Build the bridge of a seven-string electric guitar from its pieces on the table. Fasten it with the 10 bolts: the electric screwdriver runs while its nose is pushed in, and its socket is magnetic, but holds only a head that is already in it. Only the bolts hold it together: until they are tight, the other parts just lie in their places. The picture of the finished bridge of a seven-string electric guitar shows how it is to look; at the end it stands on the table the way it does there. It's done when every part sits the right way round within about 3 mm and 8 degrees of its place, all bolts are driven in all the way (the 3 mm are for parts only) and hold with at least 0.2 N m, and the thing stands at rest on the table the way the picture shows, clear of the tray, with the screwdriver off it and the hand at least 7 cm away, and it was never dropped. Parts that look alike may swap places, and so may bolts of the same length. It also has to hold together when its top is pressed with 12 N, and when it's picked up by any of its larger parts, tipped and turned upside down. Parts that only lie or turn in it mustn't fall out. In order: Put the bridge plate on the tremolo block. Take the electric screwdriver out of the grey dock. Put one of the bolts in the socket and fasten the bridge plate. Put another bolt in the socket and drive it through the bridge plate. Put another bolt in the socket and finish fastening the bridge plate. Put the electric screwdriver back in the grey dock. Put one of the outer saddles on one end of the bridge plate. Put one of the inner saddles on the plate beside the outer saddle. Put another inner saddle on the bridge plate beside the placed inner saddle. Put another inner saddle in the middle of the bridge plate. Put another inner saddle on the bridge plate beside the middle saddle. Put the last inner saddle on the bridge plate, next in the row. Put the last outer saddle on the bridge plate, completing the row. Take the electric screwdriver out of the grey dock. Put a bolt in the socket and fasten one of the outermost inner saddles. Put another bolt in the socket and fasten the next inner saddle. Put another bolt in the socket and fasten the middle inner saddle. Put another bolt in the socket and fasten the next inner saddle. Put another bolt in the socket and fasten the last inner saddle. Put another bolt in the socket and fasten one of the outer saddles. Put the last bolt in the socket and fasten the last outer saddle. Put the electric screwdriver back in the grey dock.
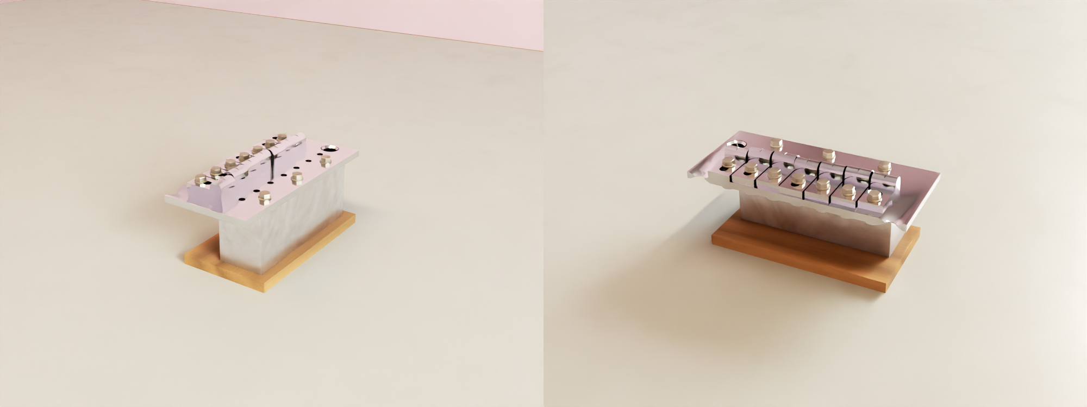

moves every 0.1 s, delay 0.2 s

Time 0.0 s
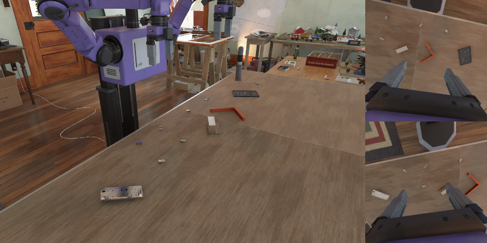C526 R480553493499600499554502584094e398502472 L544538538501600500553500585094e513490616

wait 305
R500498500 L500498500
R500493500e500493500 L500493500e500493500
R500485500e500485500 L500485500e500485500
R500477500e500476499 L500477500e500476500
R500471501e500470499 L499471501e500470500
R500466501e500465499 L500466501e500465500
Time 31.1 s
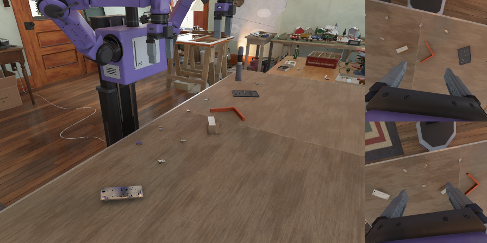C526 R480549493499600499554502584094e398498473 L544535538501600500553500585094e513486616

R500463500e500461499 L500463500e501461500
R499462500e500459498 L500462500e502458500
R499463500e500458496 L500463500e504455501
R499467500e501459493 L500466500e505455502
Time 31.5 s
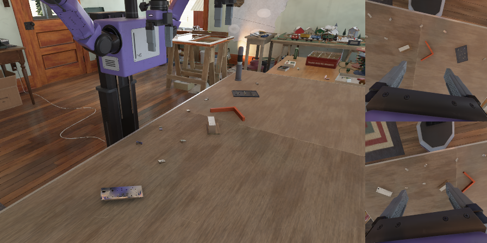C526 R480537493499600499554502584094e398486474 L544522539501600500553500585094e511475616

R500472500e501463492 L500471500e506458502
R500479500e501468491 L500479499e507463502
R500487500e501477491 L501488499e507471502
Le506481502
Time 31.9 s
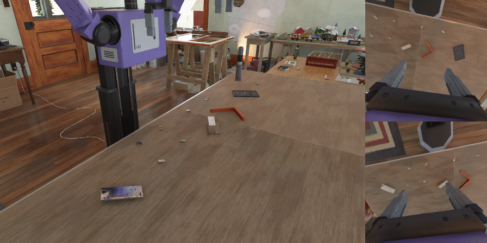C526 R480526493498600499554502584094e398478475 L544511539501600499553500585094e511467615

L500499500
hold
hold
hold
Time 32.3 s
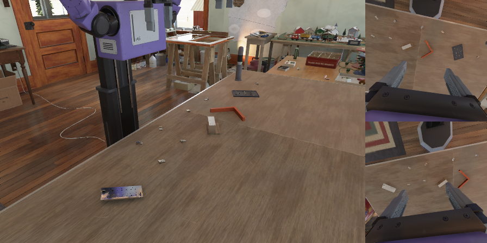C526 R480523493499600499554502584094e398472473 L544508538501600500552500585094e513460616

L500499500
hold
B501500499
R498500499500501500500 L499500497500501500500 B507500489
R492500495500503500500 L495500489500503500500 B517500472
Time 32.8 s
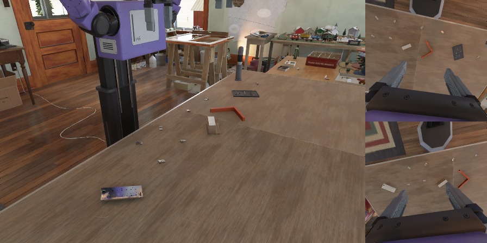C526 R480523493499600499554502584094e398472473 L544508538501600500553500585094e513460616

R485501490500505500500 L492501478500505500500 B524499459
R483502486501506500500e481516492 L491502472501506500500 B524499458
L493501482 B518499471
R500499501500499500500 L499499504500499500500
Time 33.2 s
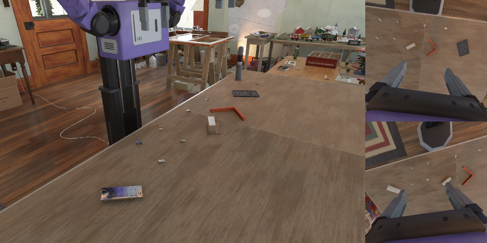C526 R474523483499600499565502576094e388475471 L544508520501600499563500578094e521461597

R513497512499495500500 L508496523499495500500
R519496517499494501500 L513496531498494500500
R516498511499496500500 L511499522499496500500
R509501501500498500500e507493504 L506501506500498500500
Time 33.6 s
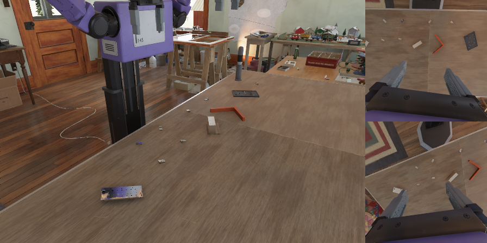C526 R473524478499600500567501574094e389476469 L543508513501600501566499576094e523461595

hold
hold
L498499501
hold
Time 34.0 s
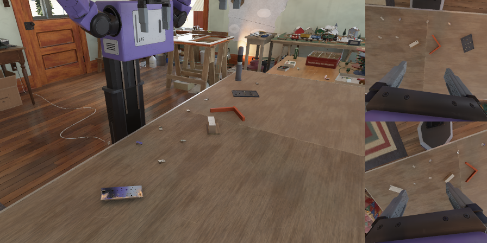C526 R477523481498600499564502577094e393473471 L547508518501600499562500578094e524460599

hold
hold
hold
hold
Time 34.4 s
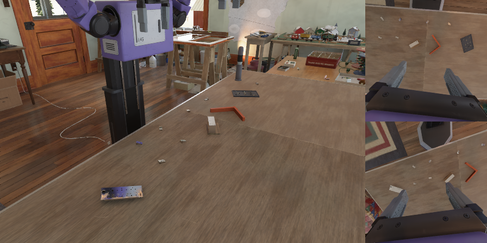C526 R477523482499600499564502577094e393473471 L547508519501600499562500578094e524460599

hold
hold
hold
hold
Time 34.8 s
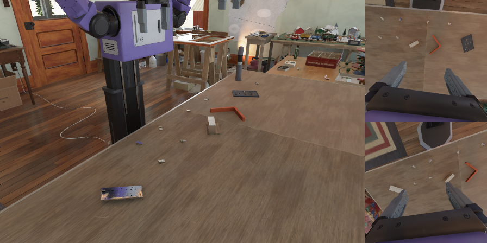C526 R477523481499600499564501577094e393473471 L546508518501600500562500578094e524460599

hold
hold
hold
hold
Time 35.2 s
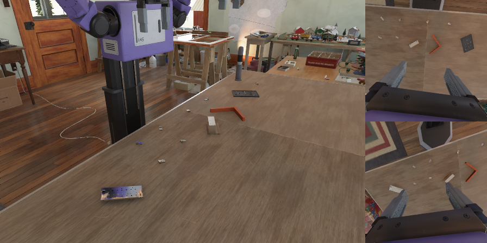C526 R477523481499600499564501577094e393473471 L546508518501600500562500578094e524460599

hold
hold
hold
R499504496501499499474
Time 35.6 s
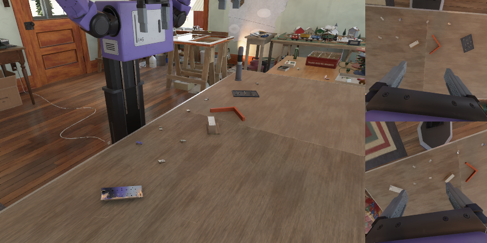C526 R477523481499600499564502577094e393473471 L546508519501600500562500578094e524460599

R498512490502496499500e496519484
R496522480503493497500e492537473
R494531470504490496500e489553466
R492537463504489495500e485557470
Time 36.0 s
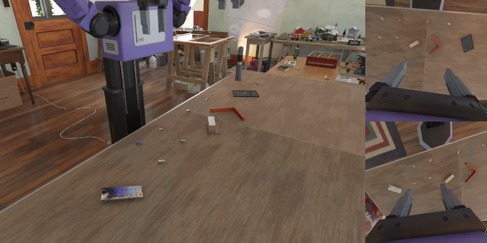C526 R476527478500600501561499579068e392479466 L546508519501600499562500578094e524460599

R492539461504489495500
R492540462503489495500
R491539462502489496500
R490539461500489496500
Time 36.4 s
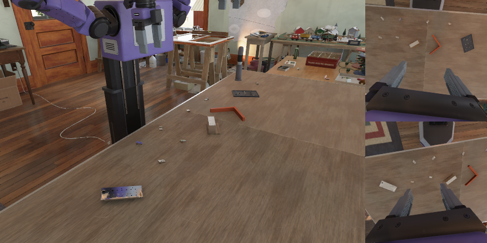C526 R473540464506600507549491587068e386497457 L546508518501600500562500578094e524459599

R489540460499490496500
R489540459499490497500
R490540460498490498500
R490539460498489498500
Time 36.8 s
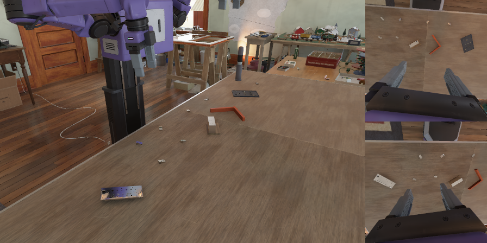C526 R470555449509599509536488592068e381508456 L546508518501600500562500578094e524459599

R491539460497489499500
R491539459496490500500
R492539458495490500500
R493538458495489501500
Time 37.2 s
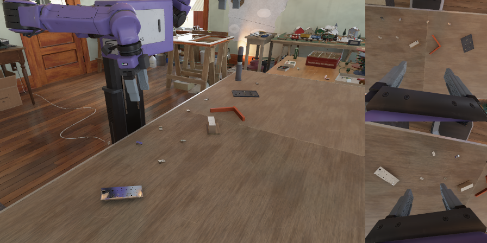C526 R466568437510599508525489596068e380512456 L546508519501600500562500578094e524459599

R492539458494489502500
R491539459494488503500
R490539458494488504500
R489538458494487505500e525504491
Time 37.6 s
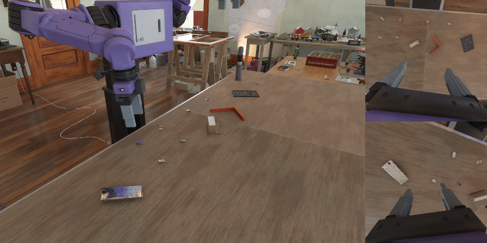C526 R463582422507600504512495599068e384512454 L546508518501600500562500578094e524459599

R489539457493487506500
R490539458493487507500
R491538459494486508500
R492536464494487509500
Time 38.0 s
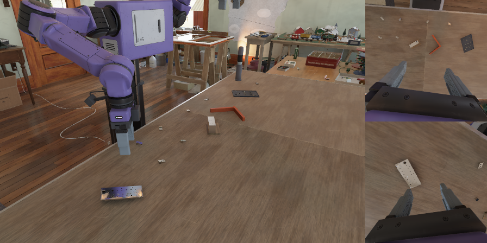C526 R459599405498600497494503600068e396514450 L546508518501600500562500578094e524460599

R494533469495488508500
R496528478496491506500
R499523488497494504500
R501516496
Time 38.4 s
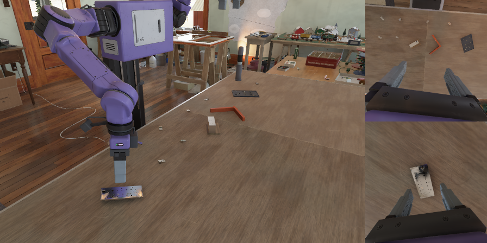C526 R456612393489599492478506597068e408519448 L546508518501600500562500578094e524460599

hold
R501502500
hold
hold
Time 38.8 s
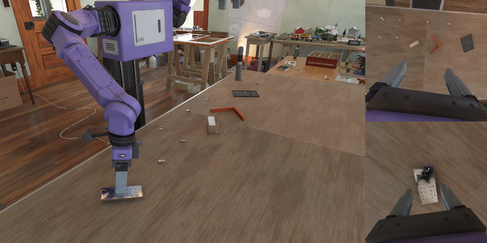C526 R456616393487599490476507597068e411521448 L546508518501600500562500578094e524460599

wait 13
R500502500e498504500
R500509499
R500517498
R500521499
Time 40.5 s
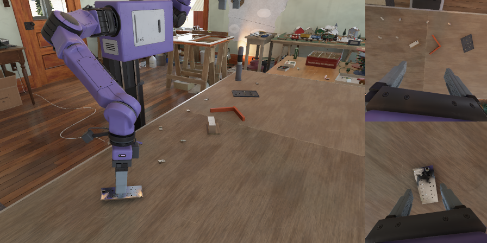C526 R456617392488599489476507597068e411522448 L546508519501600500562500578094e524460599

R500519499
R500511500
R500504500
hold
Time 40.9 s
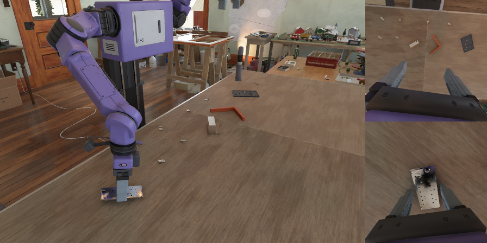C526 R456624392487599490476507597068e414526448 L546508518501600500562500578094e524460599

hold
hold
hold
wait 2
R500500500
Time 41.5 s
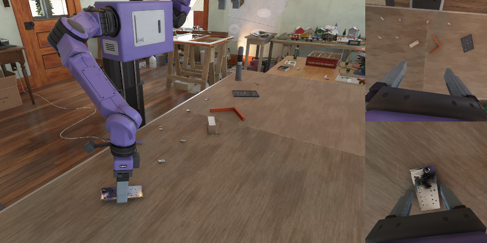C526 R456624392488599489476507597068e414526448 L546508518501600500562500578094e524460599

R500502500
R500503500
R500503501
R500503501
R500503501
R500503500
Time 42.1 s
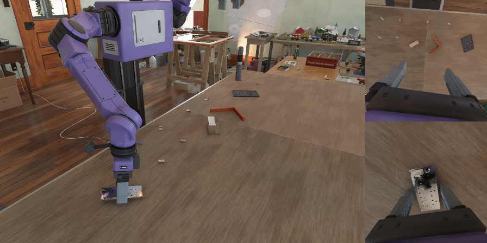C526 R456625392488599489476507597068e415526448 L546508518501600500562500578094e524460599

R500503500
R500503500
R500503500
R500500500
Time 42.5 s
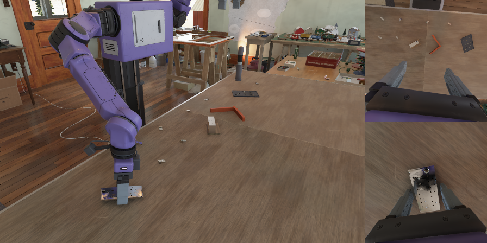C526 R456626392488599489476507597068e415527448 L546508518501600500562500578094e524460599

hold
hold
hold
hold
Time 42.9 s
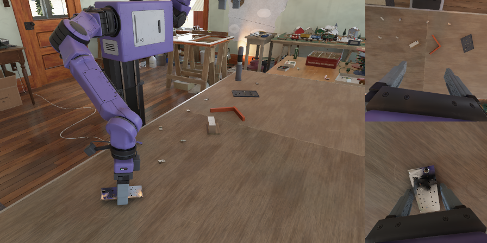C526 R456626392488599490476507597068e415527448 L546508518501600500562500578094e524460599

hold
R500500500500500500460
R500500500500500500460
R500499500500500500460
R500499500500500500490
R500499500500500500490
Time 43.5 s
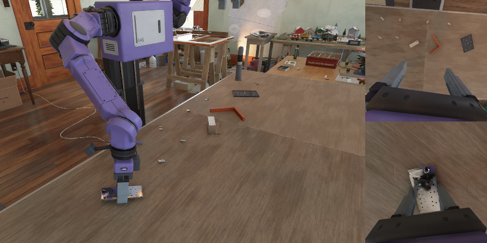C526 R456626392488599490476507597052e415527448 L546508519501600500562500578094e524460599

R500499500500500500490
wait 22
R500494501
R501482501500499500500
R504474509500495500500
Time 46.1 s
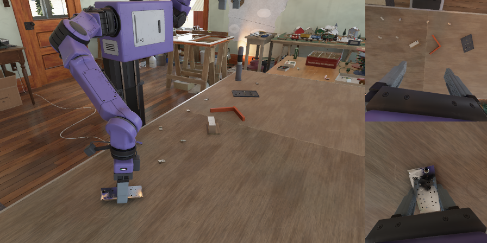C526 R456626392488599490476507597052e415527448 L546508518501600500562500578094e524460599

R513475526501490500500
R520481543502486500500
R525488552502484500500e487486501
R527492554502483499500
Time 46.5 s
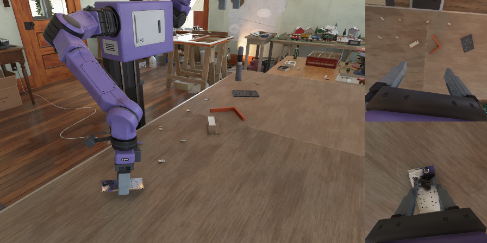C526 R458619397489599489468507595052e410520448 L546508518501600500562500578094e524460599

R528494554503483499500
R528493553503483499500
R529494554503483500500e508493500
R529494554502483500500
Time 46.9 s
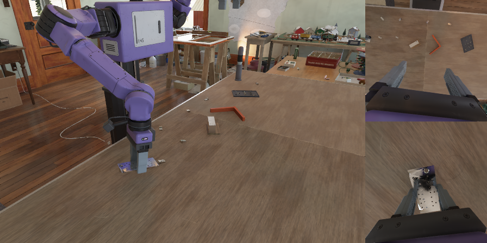C526 R468616417492599489449505586052e408516448 L546508518501600500562500578094e523461599

R529494554502483500500
R529494554502483499500
R529493554503483499500e520495502
R528493554503483499500
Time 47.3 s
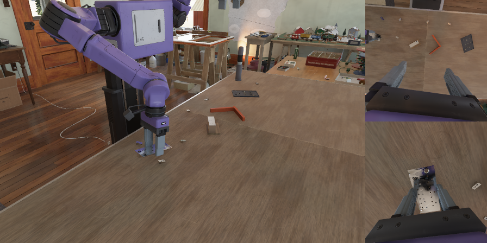C526 R478613436494599490432503573052e414513449 L546508518501600500562500578094e524460599

R527493554503483499500
R527493554502484499500e528496504
R529494554502484500500
R530494555502483500500
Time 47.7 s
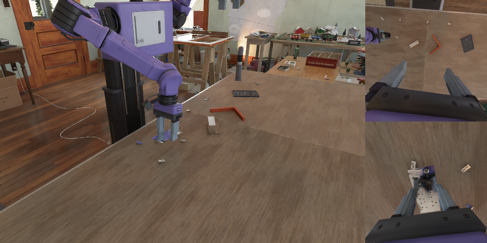C526 R488611456497600492418502557052e423511450 L546508518501600500562500578094e523461599

R529494555502483499500e535499510
R528494555503483499500
R528493554503483499500
R529493553502483499500e537502515
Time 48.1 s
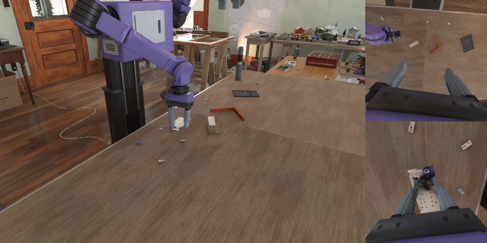C526 R499609476499600494408501538052e436511453 L546508518501600500562500578094e523461599

R528494554502484499500
R526495551502485499500
R523496545502486499500e529506518
R519498535502488499500
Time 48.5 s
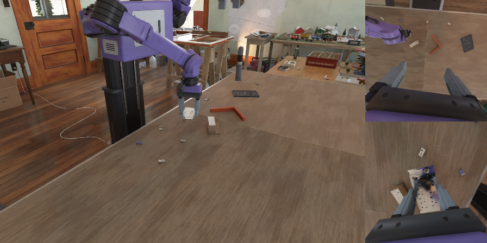C526 R508607493500600496402501521052e447511458 L546508518501600500562500578094e524460599

R512503524502492499500
R507505513501495499500
R502504506
hold
